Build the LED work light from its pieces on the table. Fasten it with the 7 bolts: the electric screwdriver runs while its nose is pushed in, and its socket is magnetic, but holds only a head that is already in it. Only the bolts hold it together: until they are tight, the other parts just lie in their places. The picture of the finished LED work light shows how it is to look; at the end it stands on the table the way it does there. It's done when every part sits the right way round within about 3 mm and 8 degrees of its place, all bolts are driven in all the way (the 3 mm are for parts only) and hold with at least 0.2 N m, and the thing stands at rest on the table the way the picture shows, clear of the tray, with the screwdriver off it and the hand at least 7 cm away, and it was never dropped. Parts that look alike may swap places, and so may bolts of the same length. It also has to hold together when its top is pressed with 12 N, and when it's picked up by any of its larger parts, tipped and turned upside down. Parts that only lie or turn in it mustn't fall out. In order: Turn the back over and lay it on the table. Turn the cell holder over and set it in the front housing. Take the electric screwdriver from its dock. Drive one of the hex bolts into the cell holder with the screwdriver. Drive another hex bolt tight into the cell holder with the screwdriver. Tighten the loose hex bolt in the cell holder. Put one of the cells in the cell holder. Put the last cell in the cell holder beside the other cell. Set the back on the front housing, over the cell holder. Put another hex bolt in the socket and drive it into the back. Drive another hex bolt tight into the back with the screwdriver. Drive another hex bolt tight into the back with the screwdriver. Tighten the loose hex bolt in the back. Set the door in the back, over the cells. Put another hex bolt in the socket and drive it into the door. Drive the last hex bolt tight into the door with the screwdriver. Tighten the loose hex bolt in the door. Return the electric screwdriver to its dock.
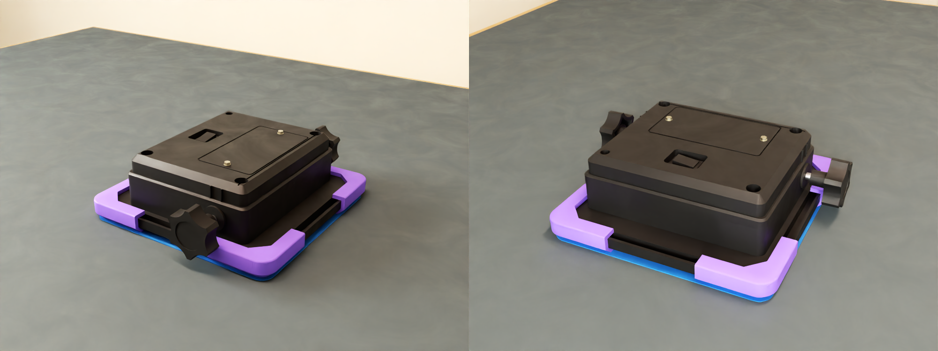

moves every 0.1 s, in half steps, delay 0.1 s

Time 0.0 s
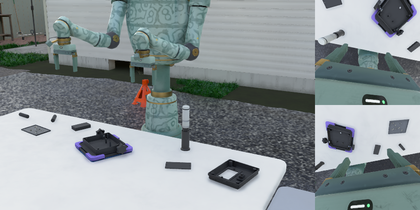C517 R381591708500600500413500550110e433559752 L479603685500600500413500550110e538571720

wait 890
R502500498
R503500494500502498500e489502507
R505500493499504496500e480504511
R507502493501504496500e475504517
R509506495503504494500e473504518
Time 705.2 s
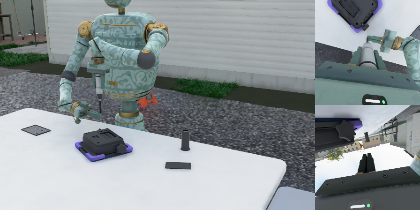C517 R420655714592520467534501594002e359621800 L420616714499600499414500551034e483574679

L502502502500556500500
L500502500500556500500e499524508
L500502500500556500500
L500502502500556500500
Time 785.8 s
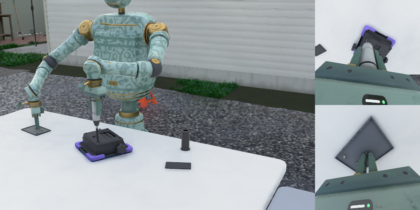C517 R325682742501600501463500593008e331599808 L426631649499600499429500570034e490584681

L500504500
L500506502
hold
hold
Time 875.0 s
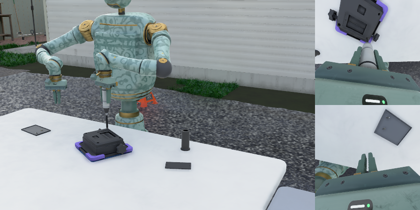C517 R355646747500600500400500499007e321583810 L431630694499600500429499570034e502585681

L500506500
L500504500
hold
hold
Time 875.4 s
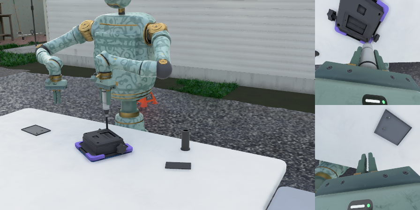C517 R355646747500600500400500499007e321583810 L431631694499600500429499570034e502585681

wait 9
L500498502
L499496504
L500498502
L500500500
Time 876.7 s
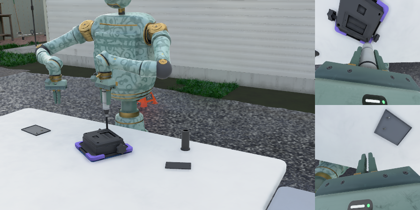C517 R355646747500600500400500499007e321583810 L431631694499600499429499570034e502585681

L500500500
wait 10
L500496500
L502496500
L502498498
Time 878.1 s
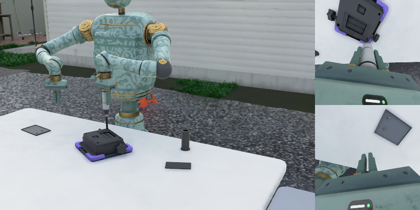C517 R355646747500600500400500499007e321583810 L431631694499600500429499570034e502585681

L502500500
L500500500
hold
hold
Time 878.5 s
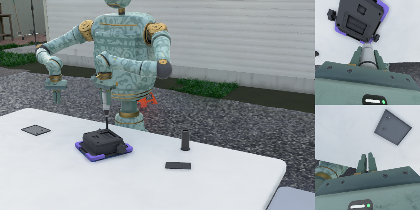C517 R355646747500600500400500499007e321583810 L431632694499600500429499570034e502585682

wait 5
L500496500498500500500
hold
L500502500
L500510500
L500514502e501518510
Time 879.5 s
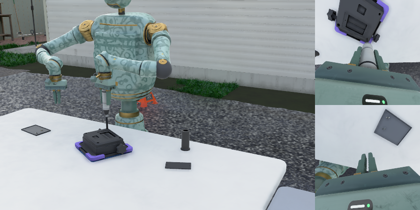C517 R355646747500600500400500499007e321583810 L431632694499600499429500570034e502586682

L500512502
L500510502
L500508502
L502506502
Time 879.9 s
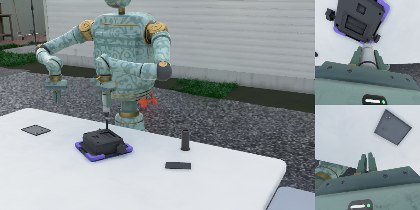C517 R355646747500600500400500499007e321583810 L431635694499600499429500570034e502589683

L502506500
L500508500
L500506500
L500508502
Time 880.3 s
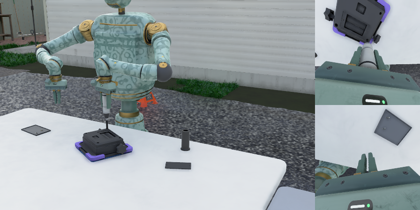C517 R355646747500600500400500499007e321583810 L431636694499600499429500570034e502589684

hold
L500506500
hold
hold
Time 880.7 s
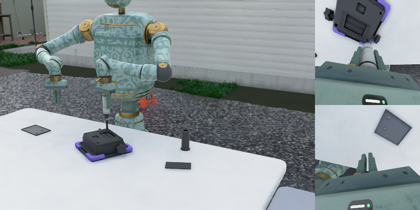C517 R355646747500600500400500499007e321583810 L430637694499600499429500570034e502589684

L502506500
hold
hold
hold
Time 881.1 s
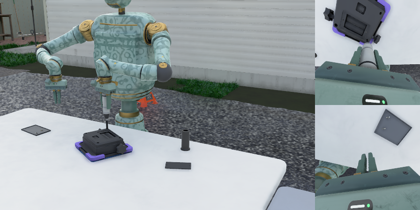C517 R355646747500600500400500499007e321583810 L431637694499600499429500570034e502590684

hold
hold
hold
hold
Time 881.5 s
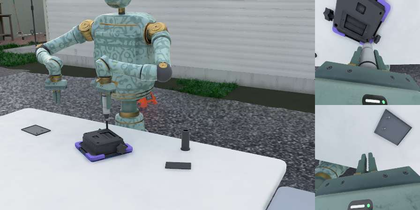C517 R355646747500600500400500499007e321583810 L431637694499600499429500570034e502590684

L500506500
hold
hold
L500506500
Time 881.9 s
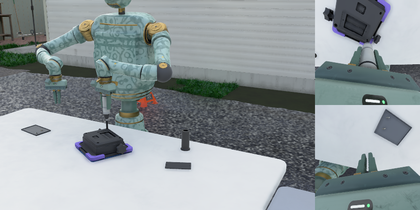C517 R355646747500600500400500499007e321583810 L431637694499600499428500569034e502590684

hold
hold
hold
hold
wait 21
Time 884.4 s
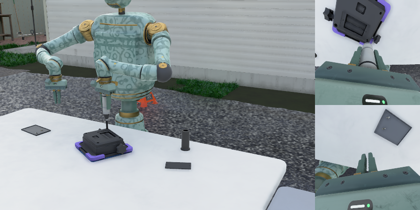C517 R355646747500600500400500499007e321583810 L430637694499600499429500570034e502590684

hold
hold
hold
hold
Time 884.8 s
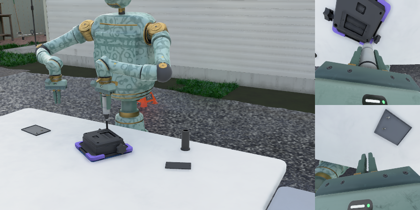C517 R355646747500600500400500499007e321583810 L430637694499600499429500570034e502590684

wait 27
L500498500
L500490500
L502474500
L502458500
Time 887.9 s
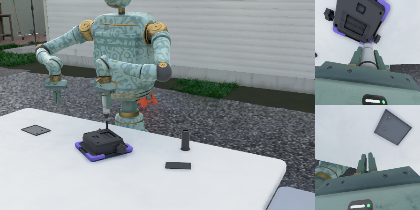C517 R355646746500600500400500499007e321583810 L431635694499600499429500570034e502588683

L502456502
L500468500
L500482500
hold
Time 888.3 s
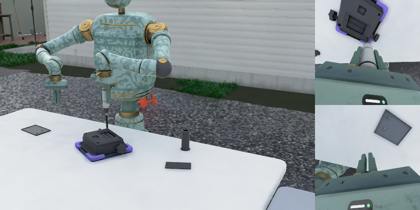C517 R355646747500600500400500499007e321583810 L431629694499600499429500570034e502583681

L500496500
L500496500
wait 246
L510496497
L525492491500496500500
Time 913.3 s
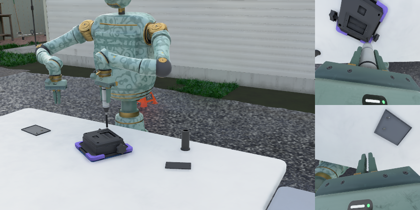C517 R355646747500600500400500499007e321583810 L431629694499600499429500570034e502583681

L547488484502494500500
L566482475502490500500e568486503
L583478471500488498500
L591476468500488498500
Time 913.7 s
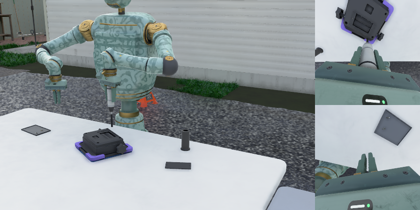C517 R355646747500600500400500499007e321583810 L442626690498600500425499566034e516580681

L593472467500486498500
L595470467500486498500
L594470465500486498500
L595472467500486498500
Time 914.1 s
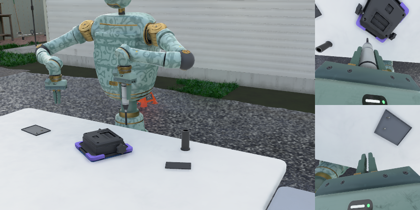C517 R355646747500600500400500499007e321583810 L461621683499600500419500559034e536571687

L589470470500488498500
L581468471500488498500
L560470476500490498500
L534470487
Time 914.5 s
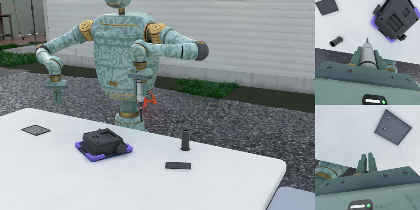C517 R355646747500600500400500499007e321583810 L479615676500600500414500551034e550563695

L515474494500498500500
hold
hold
hold
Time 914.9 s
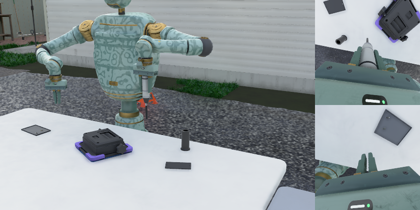C517 R355646747500600500400500499007e321583810 L482611675500600500413500550034e551561696

hold
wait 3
B500503501
B501511505
B502521511
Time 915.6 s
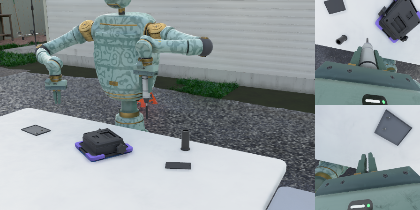C517 R356646745500600499400500498007e323583808 L484611675500600500413500549034e553561695

B503531516
B504540521
B504547524
B504552527
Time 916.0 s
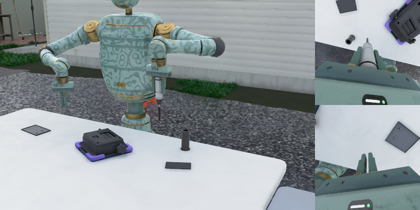C517 R373646730500600500400500493007e335583792 L504611667500600500410500544034e572561692

B504555528
B505556529
B505554528
B504550525
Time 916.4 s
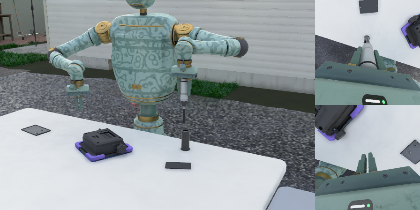C517 R398646711500600500401500484007e355583769 L534611659500600500407500536034e599561689

B503544522
B503535518
L497496504 B503525513
B502515507
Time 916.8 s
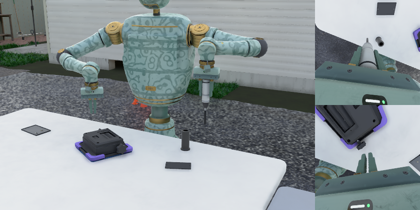C517 R415646700500600500402500479007e369583756 L554611655500600500405500531034e617561689

B501508504
B503511506
B507522512
B511535519
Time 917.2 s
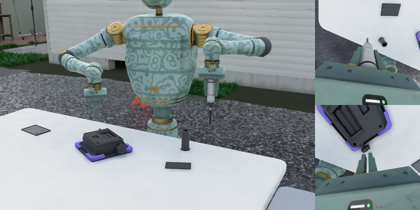C517 R420646695501600499403501477007e374583750 L560611654501600500404501529034e624561688

B514546524
B516554528
B517559531
B518560532
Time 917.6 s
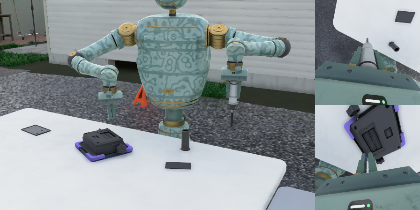C517 R446646676500600500405500469007e395583727 L588611645500600500402500522034e648561686

B518559531
B516555529
B514548525
B511537519
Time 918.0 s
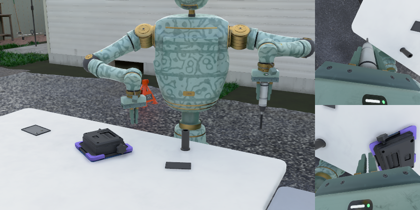C517 R474646658500600500408500461007e418583705 L618611640500600500401500513034e674561685

B507524513
B503511506
hold
hold
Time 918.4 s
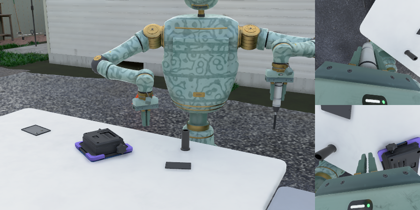C517 R481646654500600500409500459007e425583699 L626611639500600500401500511034e681561685

hold
hold
hold
hold
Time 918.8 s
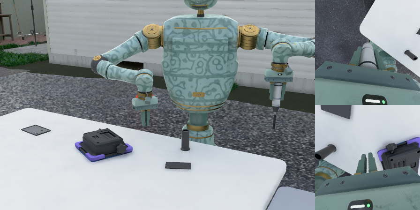C517 R481646654500600500409500459007e425583699 L626611639500600500401500511034e681561685

hold
hold
hold
hold
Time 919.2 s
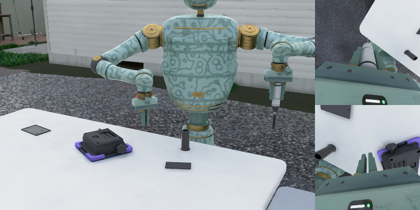C517 R481646654500600500409500459007e425583699 L626611639500600500401500511034e681561685

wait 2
R505502497500496500506
R516508486500486500500
R532516474500474500517
R550524460500460500500
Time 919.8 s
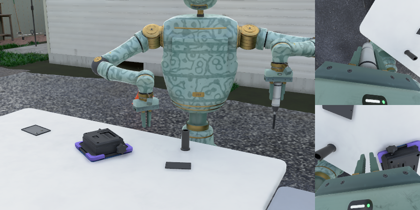C517 R484648651500600500413500450026e428585696 L626611639500600500401500511034e681561685

R561532450500450500514
R566536445500444500500
R567538443498442500514
R569536441498442500500
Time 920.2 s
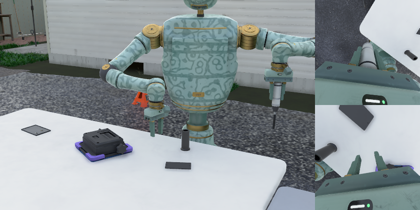C517 R498656640500600501439501421054e441593684 L626611639500600500401500511034e681561685

R571536441498442500513
R573536439498442500500
R569540443498446500509
R561544450498452500500
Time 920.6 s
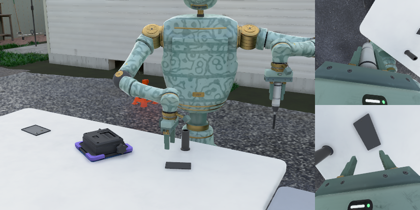C517 R513664627500600501476501403076e459598674 L626611639500600500401500511034e681561685

R547544464498466500500
R525540481496484499500
R509528495
R500514502498500500500
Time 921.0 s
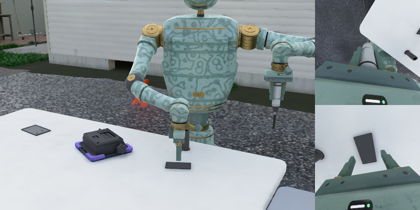C517 R519672622500600501491501400076e469601672 L626611639500600500401500511034e681561685

hold
hold
hold
hold
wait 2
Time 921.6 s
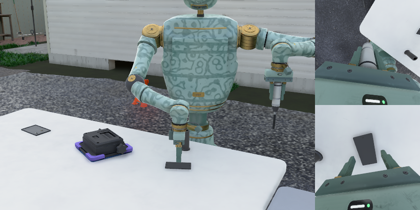C517 R519673622500600500491500400076e469601672 L626611639500600500401500511034e681561685

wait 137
R500504502
R497516504
R497526506
R497532506500500502500
R497532506
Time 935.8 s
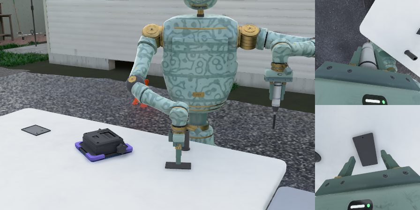C517 R519677623500600500491500400076e471603673 L626611639500600500401500511034e681561685

R499526504
R500518502
R500514502
R498510502
